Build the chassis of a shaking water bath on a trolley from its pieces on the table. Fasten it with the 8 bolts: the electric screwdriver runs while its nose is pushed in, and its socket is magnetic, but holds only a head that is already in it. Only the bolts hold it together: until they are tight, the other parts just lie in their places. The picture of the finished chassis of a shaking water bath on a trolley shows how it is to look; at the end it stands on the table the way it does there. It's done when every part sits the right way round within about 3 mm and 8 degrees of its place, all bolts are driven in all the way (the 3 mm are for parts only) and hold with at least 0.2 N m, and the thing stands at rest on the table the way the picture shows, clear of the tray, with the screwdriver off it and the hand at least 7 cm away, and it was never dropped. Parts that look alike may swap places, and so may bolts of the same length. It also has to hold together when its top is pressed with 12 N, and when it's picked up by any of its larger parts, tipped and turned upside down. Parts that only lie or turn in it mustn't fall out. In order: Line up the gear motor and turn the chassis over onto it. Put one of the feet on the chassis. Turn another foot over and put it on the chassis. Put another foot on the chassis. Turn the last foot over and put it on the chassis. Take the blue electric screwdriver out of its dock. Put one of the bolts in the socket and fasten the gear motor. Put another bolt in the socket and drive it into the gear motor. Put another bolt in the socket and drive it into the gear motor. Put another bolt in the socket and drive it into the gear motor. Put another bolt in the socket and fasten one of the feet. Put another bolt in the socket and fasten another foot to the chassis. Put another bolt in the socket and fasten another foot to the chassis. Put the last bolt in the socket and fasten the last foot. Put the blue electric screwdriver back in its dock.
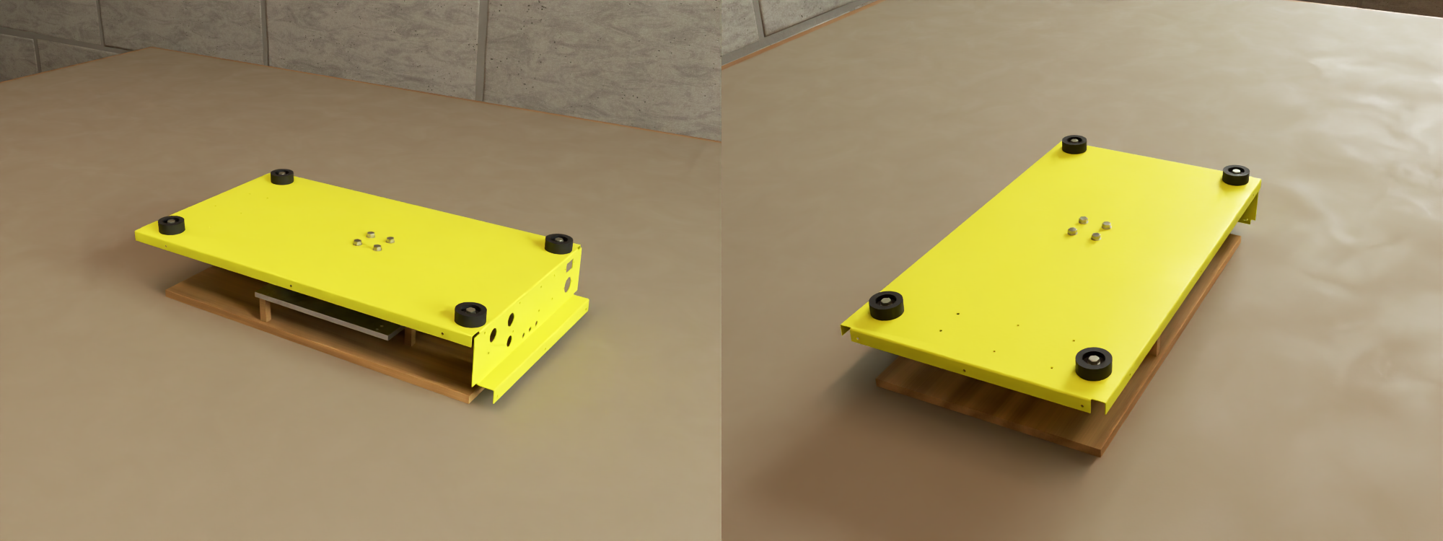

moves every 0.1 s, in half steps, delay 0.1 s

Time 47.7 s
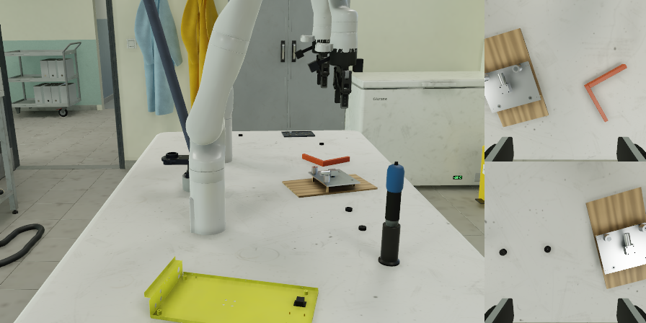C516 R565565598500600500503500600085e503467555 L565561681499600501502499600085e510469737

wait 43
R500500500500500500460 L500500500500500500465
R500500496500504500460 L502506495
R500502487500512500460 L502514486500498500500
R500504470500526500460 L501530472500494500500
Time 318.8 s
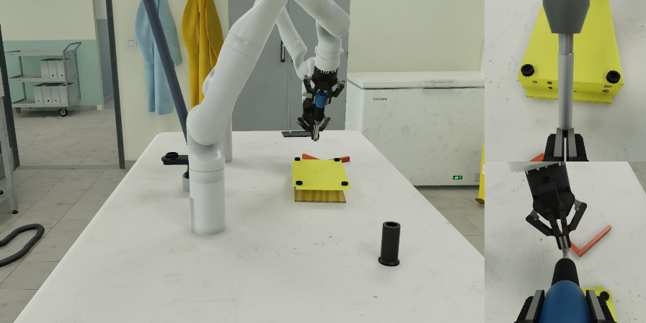C516 R562572668501582557596515476037e518473565 L565610698498570429400499502001e524490775

R500504504501508506500
hold
hold
hold
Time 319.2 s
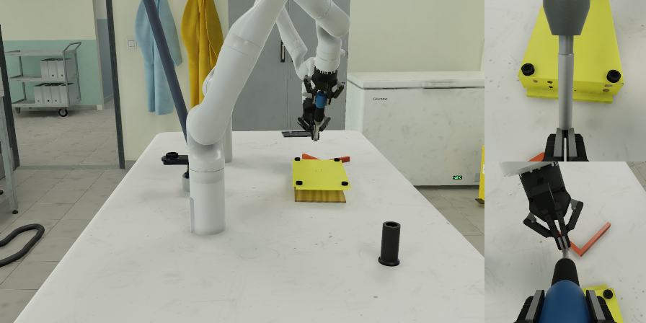C516 R562572669501582557595517473037e518473566 L565610698498570429400499502002e524490775

hold
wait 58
L498498496500500500514
L498498496500500500504
hold
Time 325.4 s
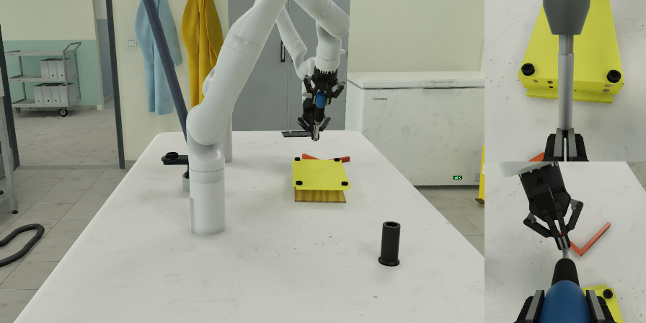C516 R562572669501582557595517473037e518474566 L565610698498570429400499502013e524490775

R501494497501496497500 L501496506
R503488492500492496500 L500490513
R499486485497490495500 L501486529502500499497
R498486474490490494500 L498488544504500498495
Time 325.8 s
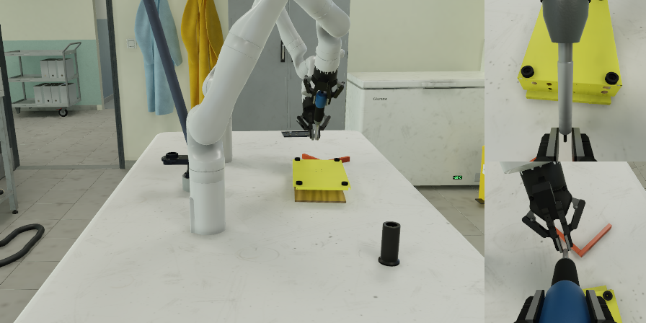C516 R562571669501581558596516477036e518473564 L565608699498570429400499503010e522488775

R500484457479490495500 L496492565506500499500e473482496
R498482454473492496500 L490500575509502500505
R500500504503500501500 L501500493500500500500
hold
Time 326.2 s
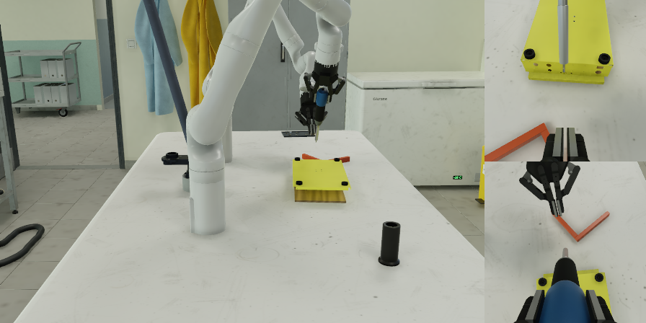C516 R561569661500589546598510481037e515472566 L564607712499573432400501502005e517486774

hold
R502490499
R501498497
hold
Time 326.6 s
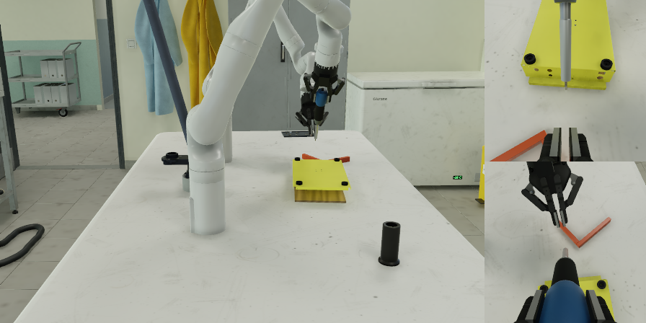C516 R561570664500585552597512480037e516472565 L565607706498572430400500502007e519486774

hold
hold
hold
hold
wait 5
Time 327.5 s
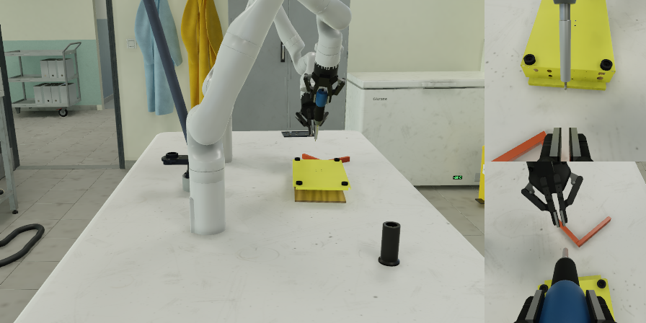C516 R561570664500585552597512480037e516472565 L565607706498572430400500503007e519486774

hold
hold
hold
hold
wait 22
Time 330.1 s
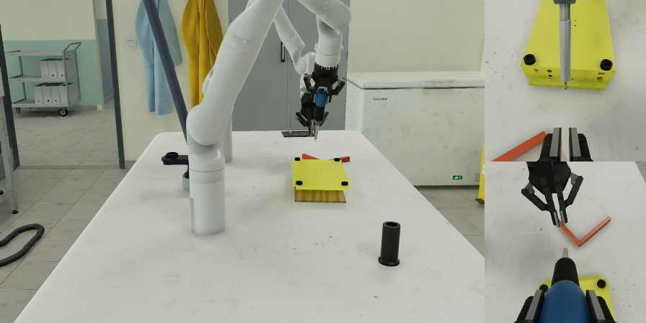C516 R561570664500585552597512480037e516472565 L565607706498572430400500503007e519486774

hold
hold
hold
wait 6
R501498497500500500500 L498500505500500500506
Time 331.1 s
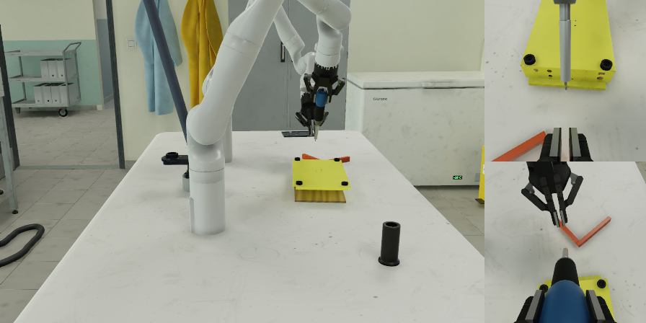C516 R561570664500585552597512480037e516472565 L565607706498572430400500503007e519486774

R500496491496500500500 L498502517502500499500
R498496483490500498500 L498506535506502499500
R496494475484500499500 L494508557510502497500
R497494463477500499500 L492510576512502498500
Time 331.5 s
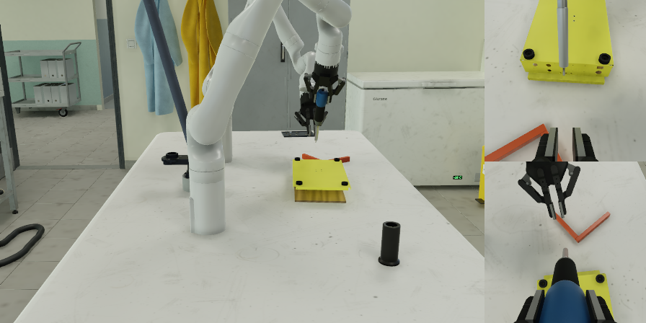C516 R561570662500588547597511480037e514472567 L564608711498574433400501504013e516485774

R496492453470498500500 L491512586515504499500
R495490448466498500500 L492514592517504498500
R497492447466498500500 L492514601517504498500
R500492448466498500500 L493516603517504498500
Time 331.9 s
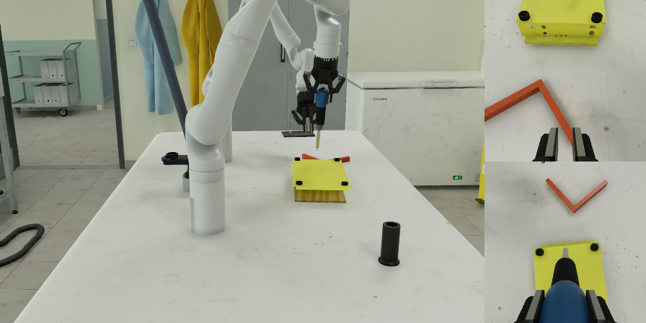C516 R560568651500597526598506479037e512471572 L562610730499581441400502506013e512484775

R499492451469498501500 L493516599517504498500
R496492457472498499500 L492516597517504498500
R496496466479500499500 L489516600517504498500
R497500477487500500500 L488514601518506500500
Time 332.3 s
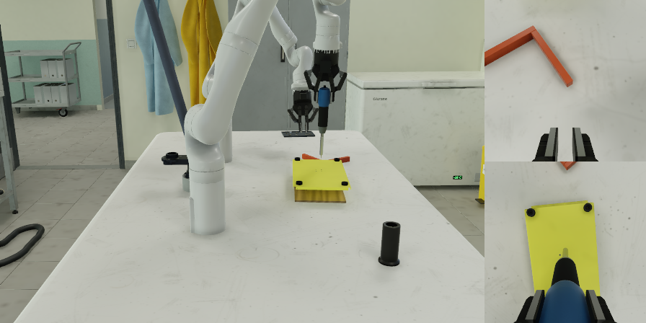C516 R559567641500600504598501479037e512472577 L561613752499587452400504509013e509484778

R502504486491500500500 L487514600520506499500
R502504495 L489514596519504497495
L488516599517504498500
R499500498 L491512595518504500500
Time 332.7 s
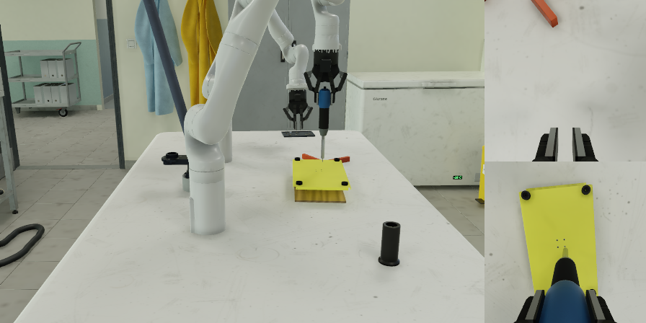C516 R560568639500600499598500479037e513473578 L558617774499593463401504513013e507485781

R499500498 L489510591516504501504
L493506590517504498500e503506505
L495510595517504498500
L501510597518506500500
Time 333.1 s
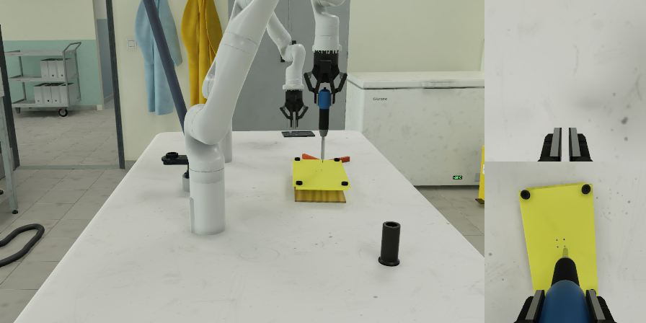C516 R559568639500600499598500479037e513473578 L556619794499597474401503516007e507487784

L496514597518504500500
L492512597518504500500
L487512600518504500500
L489512596518504500500
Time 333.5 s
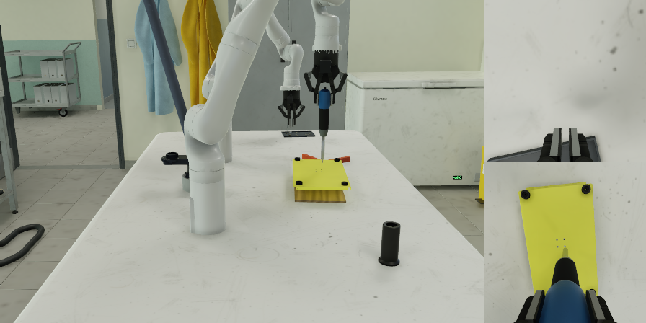C516 R559568639500600499598500479037e513473578 L555621815499599487402501520007e508491788

L490516589515504499500
L493522569513504500500
L493526547509502500500
L499526523506502499500
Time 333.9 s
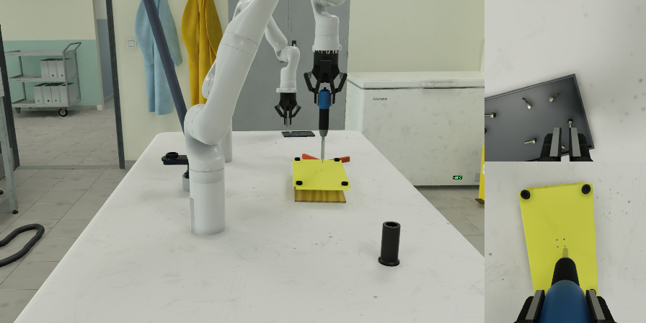C516 R559568639500600499598500479037e513473578 L553625832499600497403500523007e508496793

L497524511
L500518500
L499512498
L500506500
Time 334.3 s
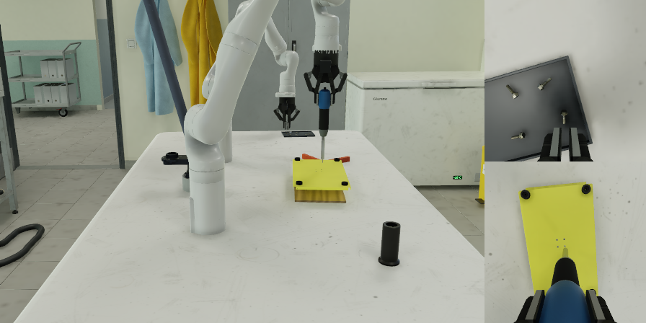C516 R559568639500600499598500479037e513473578 L552630834499600498403499524007e509498795

hold
hold
hold
hold
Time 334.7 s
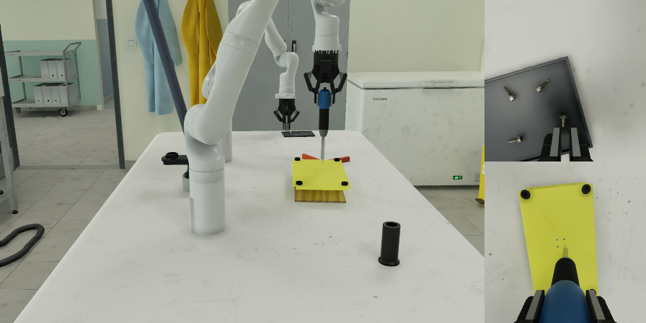C516 R559568639500600499598500479037e513473578 L552631834499600499403499524007e509498795

hold
hold
hold
hold
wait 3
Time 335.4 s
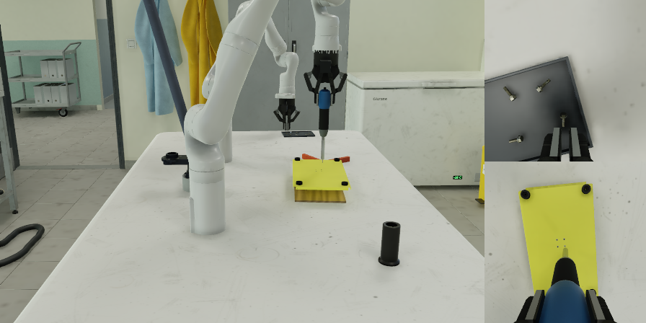C516 R559568639500600499598500479037e513473578 L552631834499600499403500524007e509498795

hold
hold
hold
hold
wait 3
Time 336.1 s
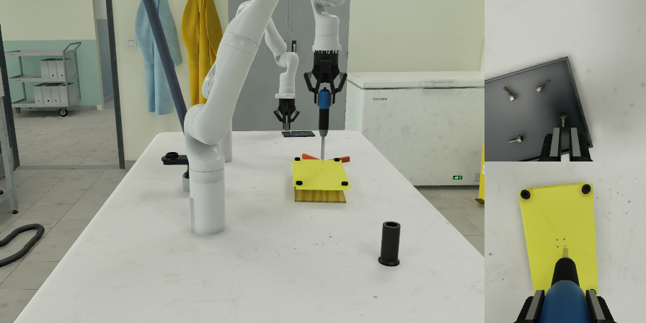C516 R559568639500600499598500479037e513473578 L552631834499600499403500524007e509498795

hold
hold
hold
hold
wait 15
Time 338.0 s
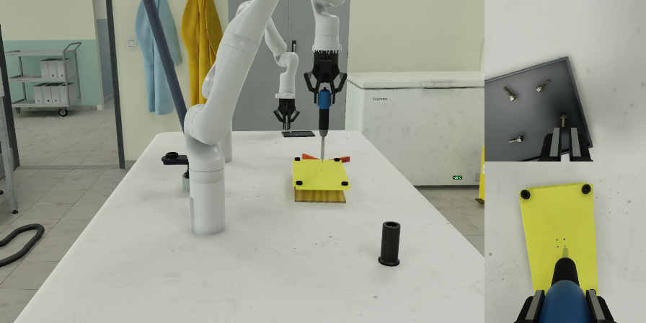C516 R559568639500600499598500479037e513473578 L552631834499600499403500524007e509498795

hold
hold
hold
hold
hold
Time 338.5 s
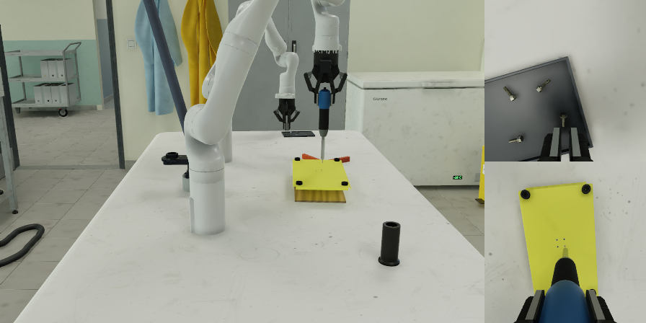C516 R559568639500600499598500479037e513473578 L552631834499600499403500524007e509498795

hold
hold
hold
hold
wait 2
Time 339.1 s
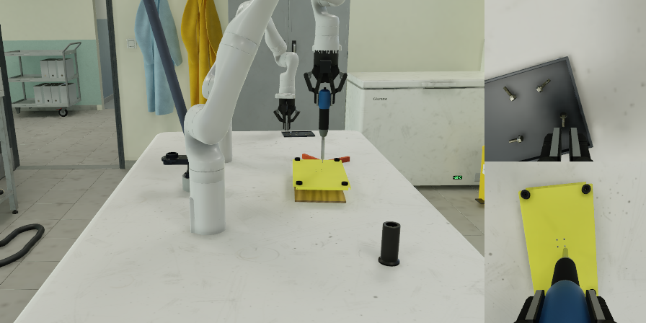C516 R559568639500600499598500479037e513473578 L552631834499600499403500524007e509498795

hold
hold
hold
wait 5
R500504500
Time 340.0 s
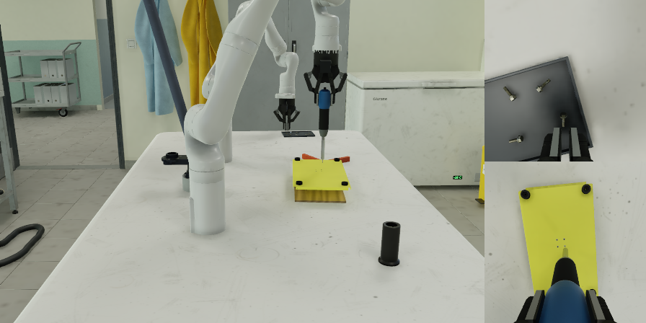C516 R559568639500600499598500479037e513473578 L552631834499600499403500524007e509498795

R498516501
R497524499
R497524499
R497516499
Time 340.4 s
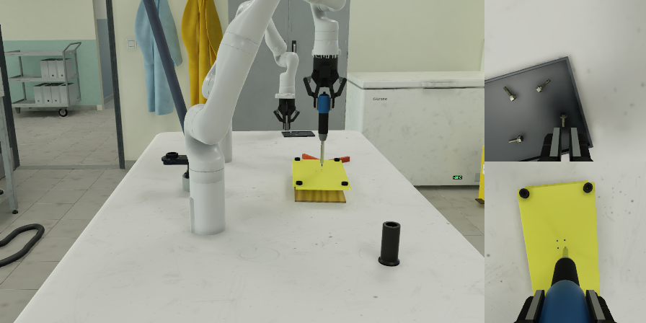C516 R559573639500600499598500479037e514473578 L552631834499600499403500524007e509498795

R500510500
R502504499
hold
hold
